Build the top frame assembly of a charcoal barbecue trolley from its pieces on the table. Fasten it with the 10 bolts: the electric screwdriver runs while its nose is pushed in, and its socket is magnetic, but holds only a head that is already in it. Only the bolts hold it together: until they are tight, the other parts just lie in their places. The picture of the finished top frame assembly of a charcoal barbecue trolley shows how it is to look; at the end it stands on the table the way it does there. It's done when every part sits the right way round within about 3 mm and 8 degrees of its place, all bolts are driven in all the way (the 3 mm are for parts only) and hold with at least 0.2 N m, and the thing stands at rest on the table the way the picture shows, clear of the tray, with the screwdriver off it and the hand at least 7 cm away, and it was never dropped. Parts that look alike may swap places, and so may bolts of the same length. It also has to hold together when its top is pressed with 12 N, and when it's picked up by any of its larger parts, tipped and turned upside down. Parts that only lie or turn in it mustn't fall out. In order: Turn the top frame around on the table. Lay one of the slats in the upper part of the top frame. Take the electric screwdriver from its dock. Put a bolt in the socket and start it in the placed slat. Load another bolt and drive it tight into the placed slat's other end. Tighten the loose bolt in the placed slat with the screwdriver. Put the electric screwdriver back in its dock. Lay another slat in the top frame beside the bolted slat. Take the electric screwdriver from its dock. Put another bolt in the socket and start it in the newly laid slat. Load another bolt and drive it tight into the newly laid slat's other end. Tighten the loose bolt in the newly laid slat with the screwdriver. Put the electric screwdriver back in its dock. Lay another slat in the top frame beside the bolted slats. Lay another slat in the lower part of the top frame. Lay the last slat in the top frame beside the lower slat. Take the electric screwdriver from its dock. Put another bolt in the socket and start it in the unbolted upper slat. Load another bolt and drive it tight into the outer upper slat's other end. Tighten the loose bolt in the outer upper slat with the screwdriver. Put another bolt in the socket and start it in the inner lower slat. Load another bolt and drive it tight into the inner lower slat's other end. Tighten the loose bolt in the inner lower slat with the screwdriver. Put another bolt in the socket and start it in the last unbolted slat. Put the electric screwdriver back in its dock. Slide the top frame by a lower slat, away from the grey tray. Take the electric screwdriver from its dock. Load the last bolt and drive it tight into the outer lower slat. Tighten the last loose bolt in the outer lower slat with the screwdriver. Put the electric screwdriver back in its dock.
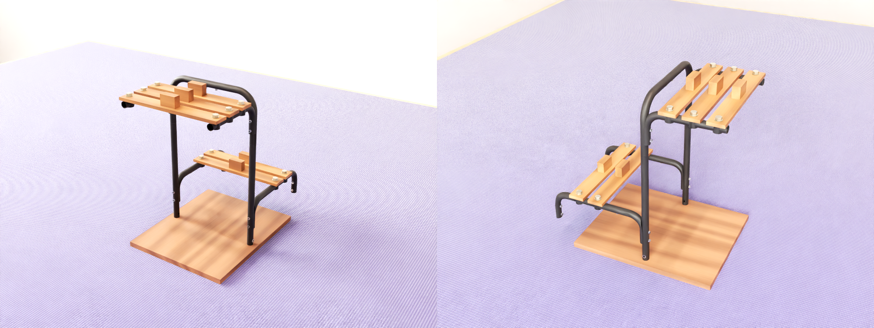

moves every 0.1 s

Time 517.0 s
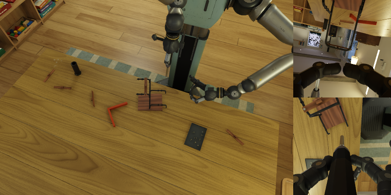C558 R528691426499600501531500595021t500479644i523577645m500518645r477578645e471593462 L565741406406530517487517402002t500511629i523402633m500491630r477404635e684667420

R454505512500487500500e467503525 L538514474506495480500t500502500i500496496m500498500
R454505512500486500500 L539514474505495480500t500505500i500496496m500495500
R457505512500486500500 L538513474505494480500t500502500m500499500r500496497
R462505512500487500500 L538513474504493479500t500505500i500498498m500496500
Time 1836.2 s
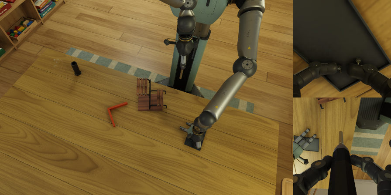C558 R548689421510599500519498598022t500478644i523577645m500518645r477578645e477597453 L569783352500600501539501408012t500515629i523398629m500486631r477404635e612673399

L503498495
L502499496
L502499496
L502499496t500501501
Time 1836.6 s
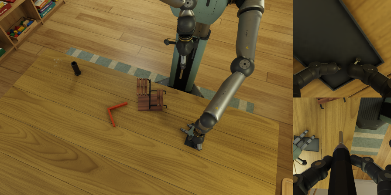C558 R548689421510599500519498598022t500478644i523577645m500518645r477578645e477597453 L569783350500600501539501408012t500515628i523398629m500486631r477404635e610673399

L503499496
L503494498500499500500
L502489500499497500500
L501483502499489500500
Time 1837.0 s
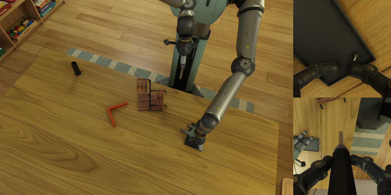C558 R548689421510599500519498598022t500478644i523577645m500518645r477578645e477597453 L570780348500600500542500409012t500516629i523398629m500486631r477404635e610672399

L501479503499479500500
L501481503499472500500
L500486503499469501500t500499500
L499492503499468501500
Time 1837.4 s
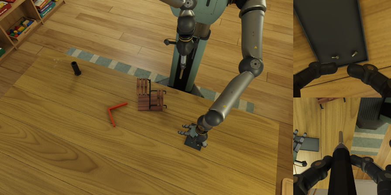C558 R548689421510599500519498598022t500478644i523577645m500518645r477578645e477597453 L570774349499600498576499435012t500516629i523398629m500486631r477404635e618671397

L500497503499468501500
L500499502499468501500
L500499502499468502500
L500499502498469502500
